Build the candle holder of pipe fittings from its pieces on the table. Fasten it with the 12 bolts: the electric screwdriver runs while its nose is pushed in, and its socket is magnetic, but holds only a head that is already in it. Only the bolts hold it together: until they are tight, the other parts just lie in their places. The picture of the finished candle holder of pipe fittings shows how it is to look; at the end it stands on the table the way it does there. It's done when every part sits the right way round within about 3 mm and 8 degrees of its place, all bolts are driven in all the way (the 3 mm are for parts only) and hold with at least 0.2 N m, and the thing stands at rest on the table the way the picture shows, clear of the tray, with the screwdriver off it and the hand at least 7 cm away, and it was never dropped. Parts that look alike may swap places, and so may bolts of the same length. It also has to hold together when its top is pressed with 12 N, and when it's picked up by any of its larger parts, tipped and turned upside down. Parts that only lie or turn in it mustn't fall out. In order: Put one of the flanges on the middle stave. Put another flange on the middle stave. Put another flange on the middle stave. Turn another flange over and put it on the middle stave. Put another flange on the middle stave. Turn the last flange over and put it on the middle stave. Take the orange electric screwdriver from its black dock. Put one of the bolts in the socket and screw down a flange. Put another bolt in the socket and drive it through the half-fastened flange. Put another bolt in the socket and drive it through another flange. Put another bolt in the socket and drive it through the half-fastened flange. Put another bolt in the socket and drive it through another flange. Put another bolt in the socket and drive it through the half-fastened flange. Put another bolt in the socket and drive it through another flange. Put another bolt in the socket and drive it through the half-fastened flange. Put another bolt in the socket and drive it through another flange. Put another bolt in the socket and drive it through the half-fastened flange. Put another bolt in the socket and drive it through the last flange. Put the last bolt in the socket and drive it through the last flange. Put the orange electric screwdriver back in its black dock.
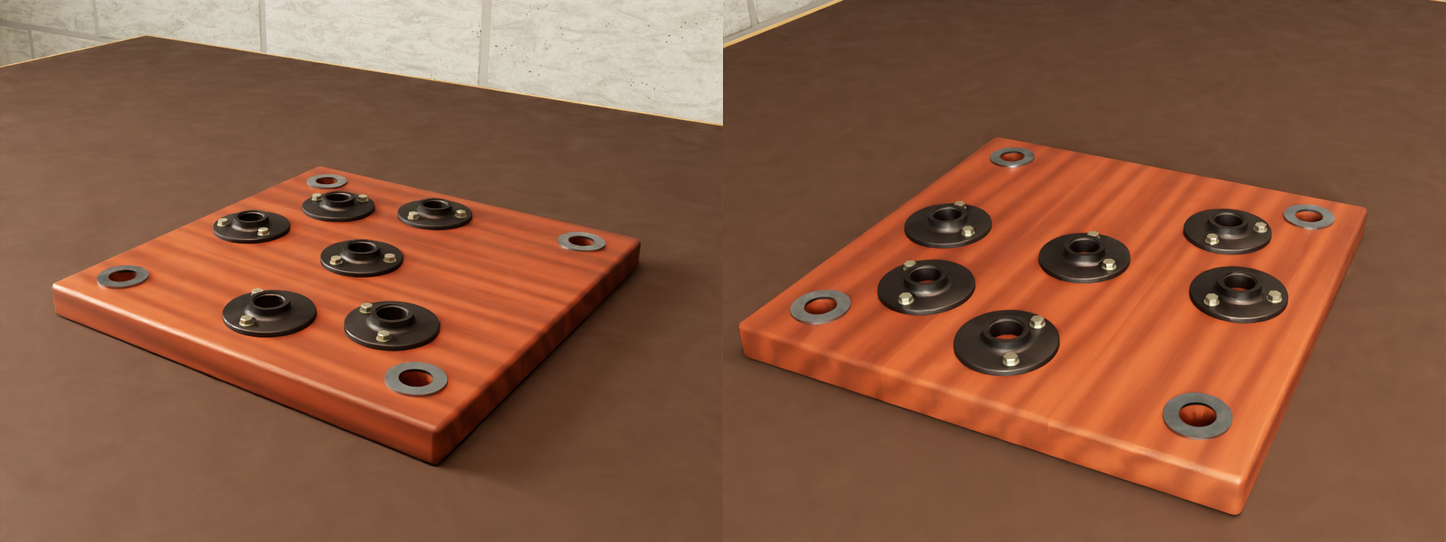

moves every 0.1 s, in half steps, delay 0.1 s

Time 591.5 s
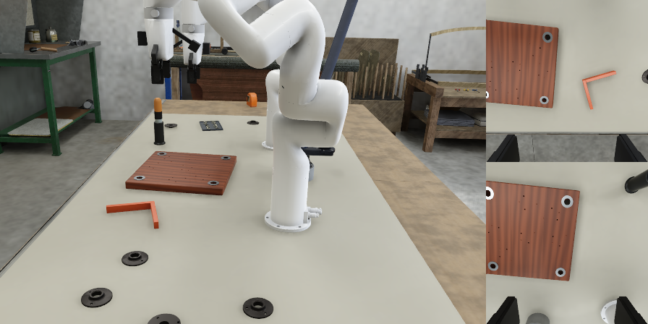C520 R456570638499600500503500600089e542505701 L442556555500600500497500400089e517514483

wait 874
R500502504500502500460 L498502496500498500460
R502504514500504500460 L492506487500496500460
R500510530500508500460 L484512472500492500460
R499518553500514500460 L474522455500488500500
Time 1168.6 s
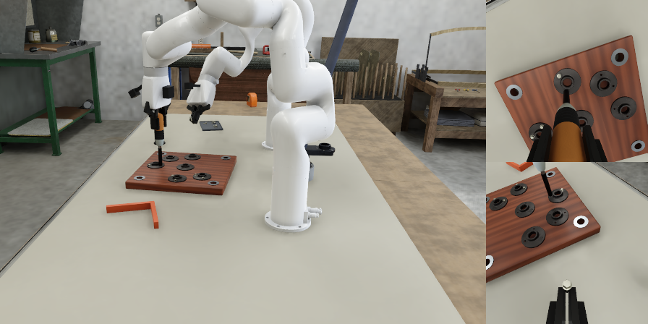C520 R452613672475571434413514548003e547504693 L430600605500600501544499590031e511508542

R495488412479482523500 L504516498
R496488422482484520500
R498488434486486516500
R498488452489490511500
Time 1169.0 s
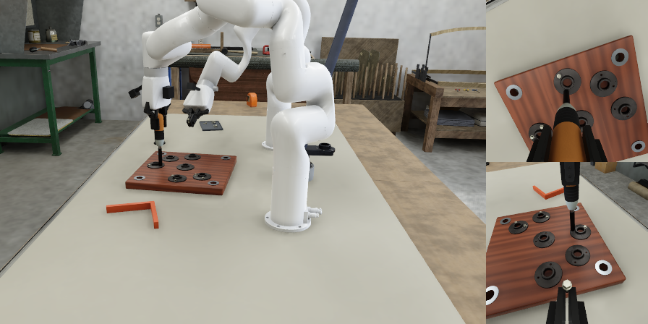C520 R451611652475556421406505533003e541503694 L430601605500600501544499590031e511509542

R498490470493492507500
R499486488
R500488496
hold
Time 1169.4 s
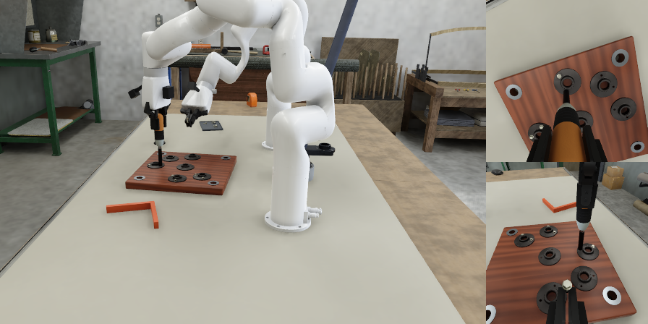C520 R450608645477550417404501527003e539503693 L430601605500600501543499590031e510509542

hold
hold
L504512498
L502504498
L500496500
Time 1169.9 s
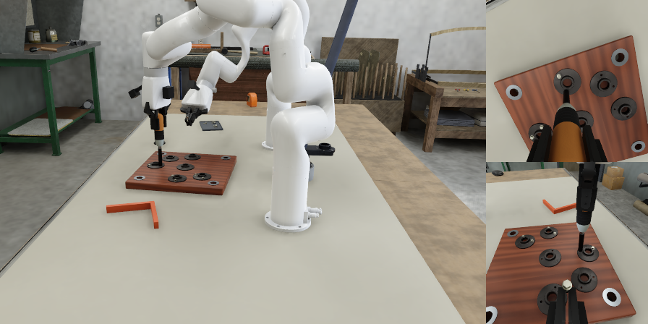C520 R450607645477550417404501527003e540503693 L430600605500600501544499590031e510508542

L500492500
L502486500
L502476500
L500470500
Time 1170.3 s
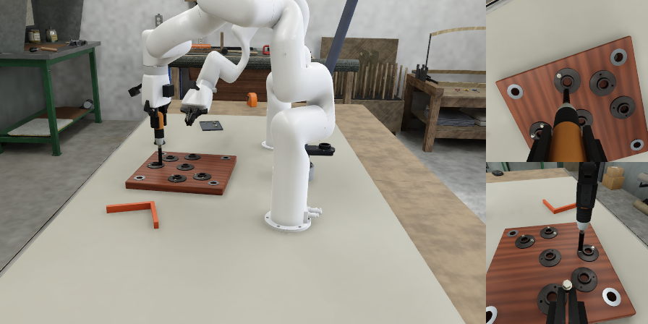C520 R450607645477550417404501527003e540503693 L430598605500600501544499590031e511508542

L500472500
L500476500
L500478502
L500488502
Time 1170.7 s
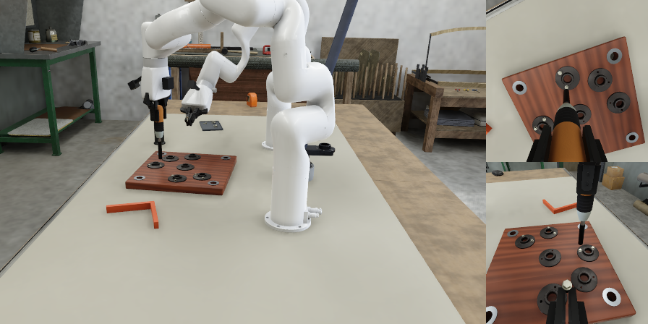C520 R450607645477550417404501527003e540503693 L430593605501600501544499590031e512508541

L500492502
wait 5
L500500500
hold
hold
hold
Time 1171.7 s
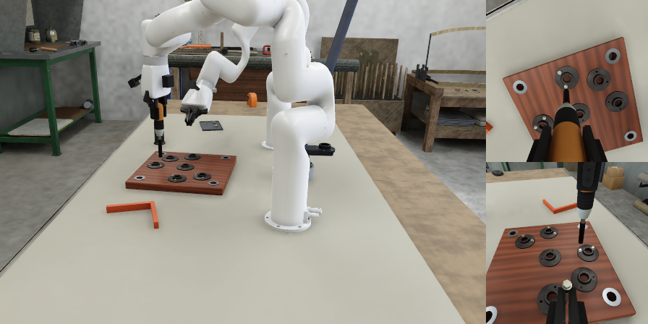C520 R450607645477550417404501527003e540503693 L430592605501600501544499590031e512508541

hold
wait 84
L500488500
L500474500
L505452511500498500500
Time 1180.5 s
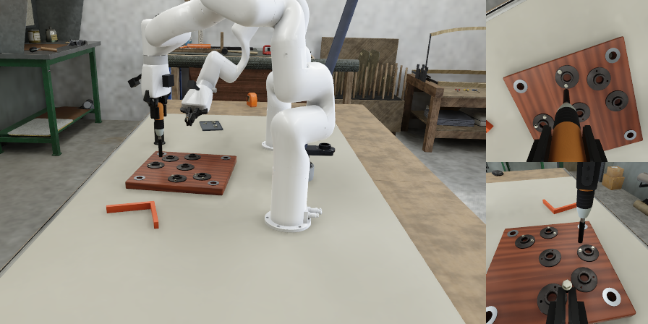C520 R450607645477550417404501527003e540503693 L430590605501600501544499590031e512508540

L513436525500494500500
L526428545500488500500
L532432559498484500500
L539440572498482500500
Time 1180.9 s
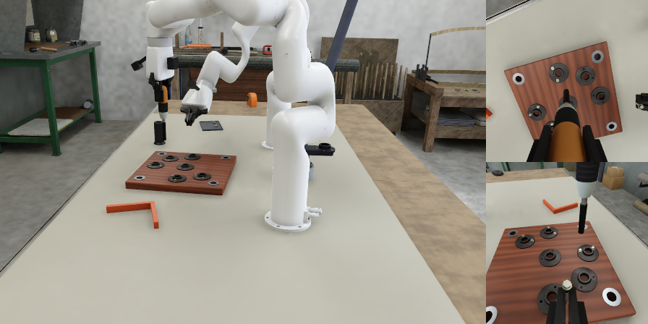C520 R450607645477550417404501527003e540503693 L434577612500600501538499593031e513507540

L544442577500480500500
R500500500498500502500 L542444575500480500500e499514540
L537448574500480500500
R500500500500500500500 L537460570500484500500
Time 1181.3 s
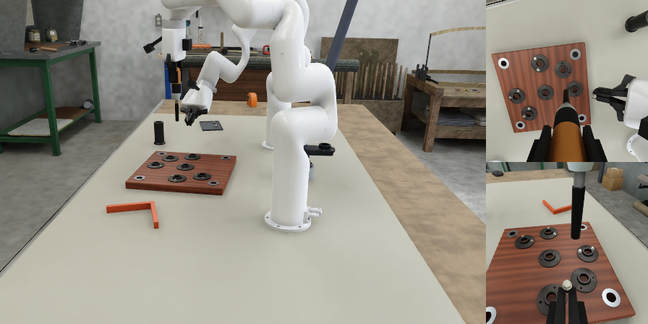C520 R450607645476550417404500527003e540503693 L443564629500600501523499597031e513510547

L533478556500488500500
L523500541500492498500
L513512525
L503512510
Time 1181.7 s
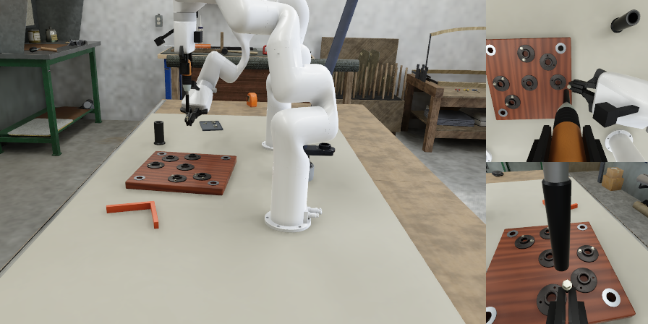C520 R450607645476550417404500527003e540503693 L450561640501600500515500599031e511513555

hold
hold
hold
hold
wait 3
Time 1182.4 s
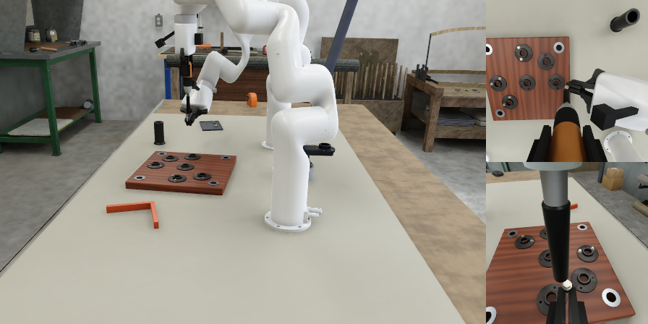C520 R450607645476550417404500527003e540503693 L450562641501600501515499599031e511514555

hold
hold
hold
hold
hold
L500500500
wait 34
R502498500500500498500
R506494499500500496500e509502511
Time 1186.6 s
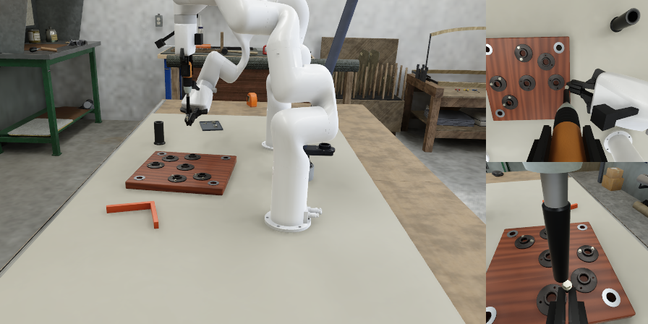C520 R450607645476550417404500527003e540503693 L450562641501600501515499599031e511514555

R506490497
R506490499500500496500
R504490498
R500492500
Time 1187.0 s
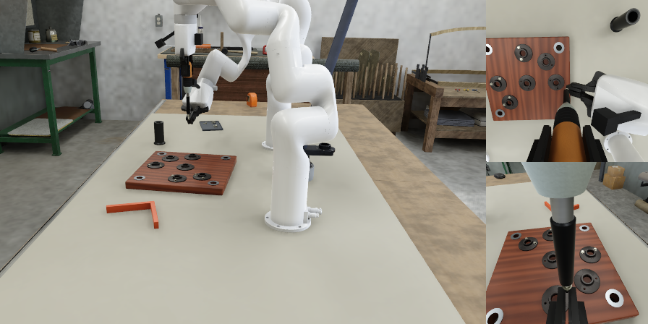C520 R451605645478550416404503528003e543504695 L450563641501600501515499599031e511514555

R500492500
R498492500
R500494498
R500496500
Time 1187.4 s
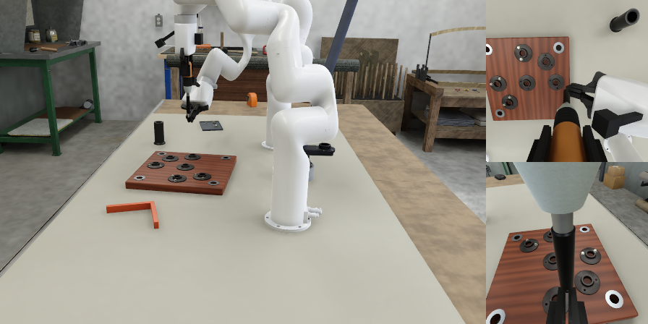C520 R451604644478550416404503527003e544504696 L450562641501600501515499599031e511514555

R502498500
hold
hold
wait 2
L500498500500500502500
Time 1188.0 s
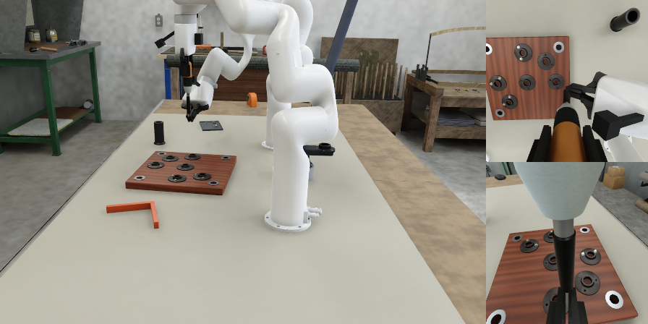C520 R452604644478550416404503527003e545504696 L450562641501600501515499599031e511514555

hold
hold
hold
hold
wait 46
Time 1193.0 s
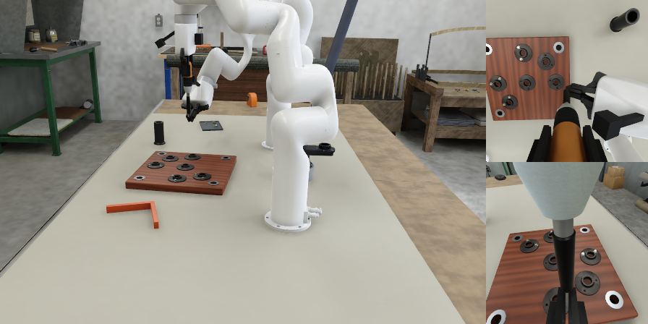C520 R452604644478550416404503527003e545504696 L450562641501600501515499599031e511514555

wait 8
R500500500500500500514
R500500500500500500505
hold
hold
R500500504
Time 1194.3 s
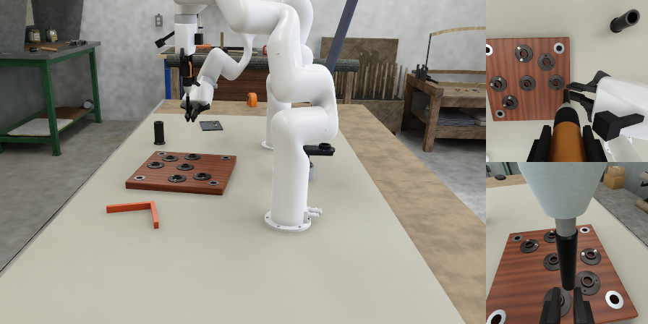C520 R452604644478550416404503527010e545504696 L450562641500600501515499599031e512514555

R504500516
R506500533502498502500 L500496498
R509500557504494503500 L501488492
R507500576507488505500 L499490478
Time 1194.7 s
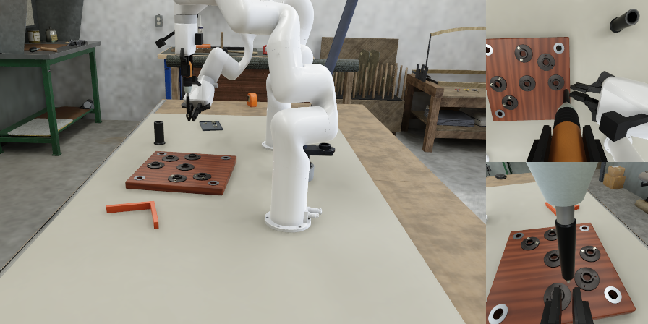C520 R452604648478551417404503527011e546504696 L450562640500600501515499599031e512514555

R500506581511478511500 L499510458
R495512585516472514500 L496534436
R492514584518470514500 L495544424
R491512586520470516500 L494548418
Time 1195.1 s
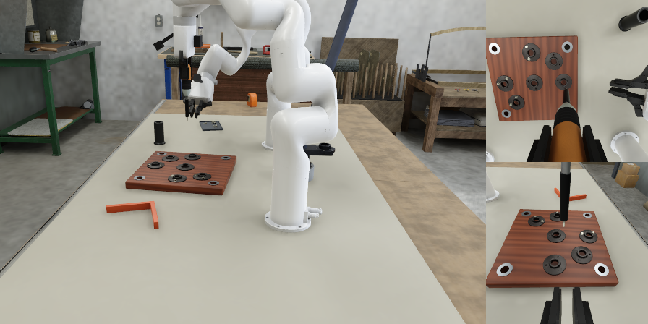C520 R453605665486556418401493513011e543504695 L450565632500600501515499599031e515509548

R492512582520470514500 L497554414
R490512584520470514500 L499552411
R490512580518468514500 L498548418
R488512584518468516500 L495548426
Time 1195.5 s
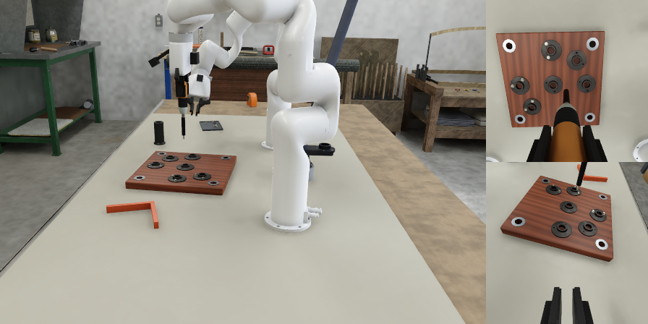C520 R452608683496567425402482489011e532503694 L449576613500600501515499599031e520505534

R490512578518470516500 L496546448
R490510578518472514500 L498542468
R488512578520472514500 L501542480
R488512580520472516500 L503540490
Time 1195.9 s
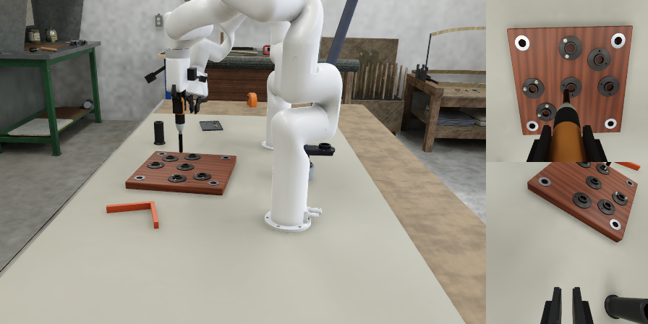C520 R449610701504576435410474464011e522504693 L448587601500600501515499599031e522503527

R490510580518470516500 L502532500500500502500
R492510580518470514500 L500522500
R495512575520470514500 L500510500
R497512571518472516500
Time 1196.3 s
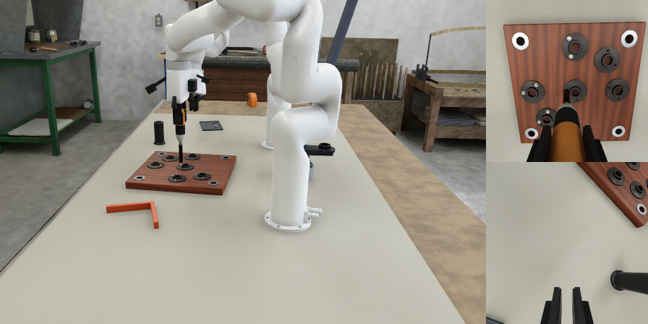C520 R447612719508585448424471441011e514506693 L448595600500600501515499599031e522503528

R497512573518472516500
R499512569520472514500
R500510568520470516500
R502512566520470516500
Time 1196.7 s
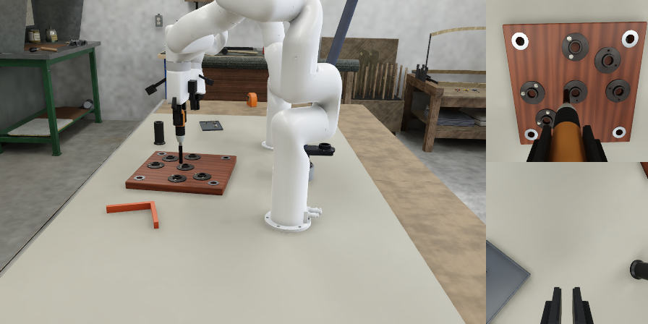C520 R447615735507592462442473423011e511507694 L448595600500600501515499599031e522503528

R504516562518472516500e494502499
R505516558518472516500
R511516553518472516500
R514516545520472516500
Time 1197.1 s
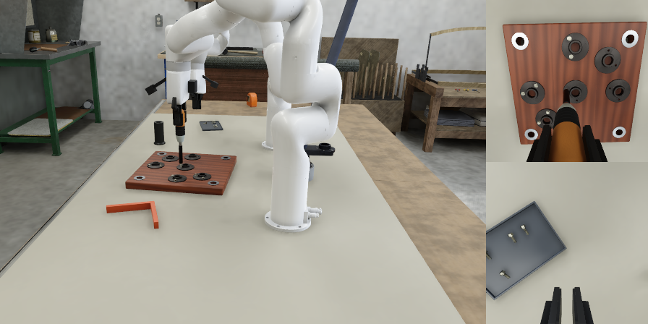C520 R448618749503597477465479409011e510508694 L448595600500600501515499599031e522503528

R522518532520472516500
R534518516518472516500
R552520496518472516500
R558524479518474516500
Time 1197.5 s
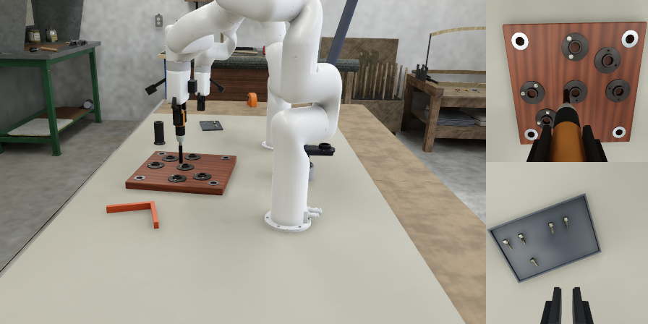C520 R453622757495599490487490401011e516506695 L448595600500600501515499599031e522504528

R553532473516476512500
R539538477511482511500
R525544487507490507500
R513544494504496503500
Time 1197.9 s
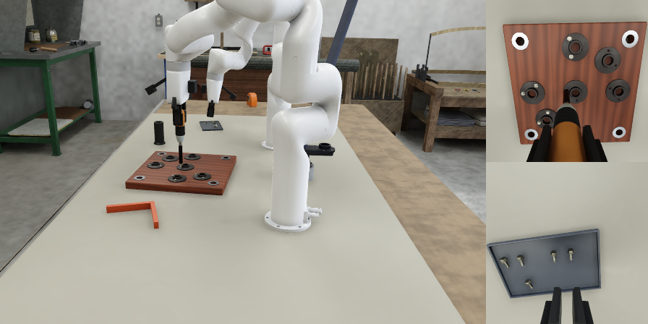C520 R464628752486599500506501400011e530504695 L448595600500600501515499599031e522504528

R506538497502498500500
R504526500
R500512500
hold
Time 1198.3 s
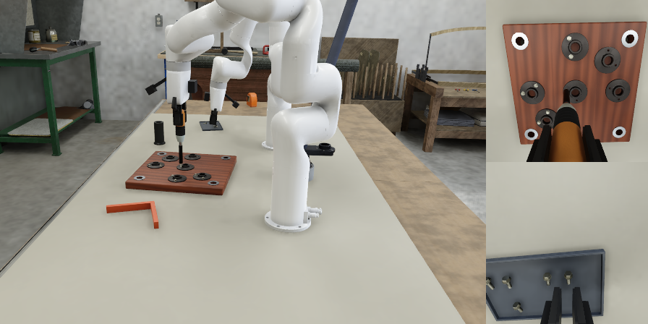C520 R466636751485599501508502400011e522505695 L448595600500600501515499599031e522503528

hold
hold
hold
hold
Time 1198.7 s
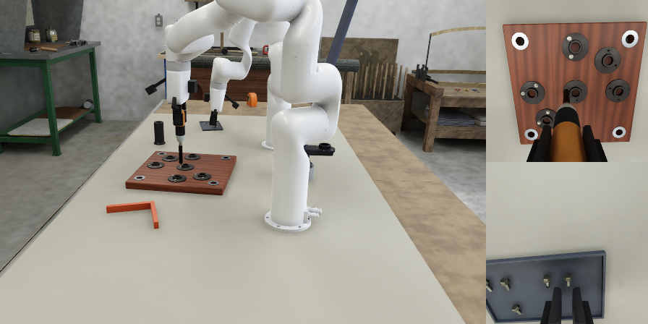C520 R466637751486599501508502400011e521505695 L448595600500600501515499599031e522503528

hold
hold
hold
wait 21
Re491500491
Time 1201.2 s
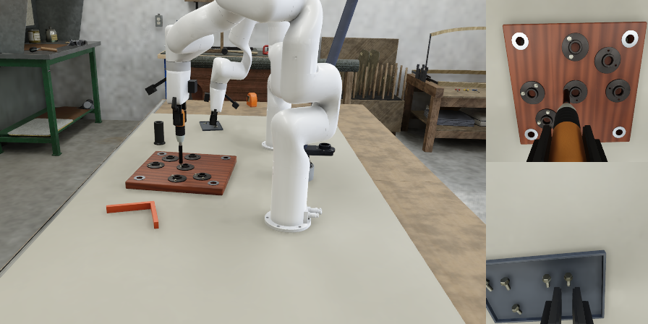C520 R466636751486599501508502400011e521505695 L448595600500600501515499599031e522503528

Re484502484
Re479502478
Re472504471
Re463508462
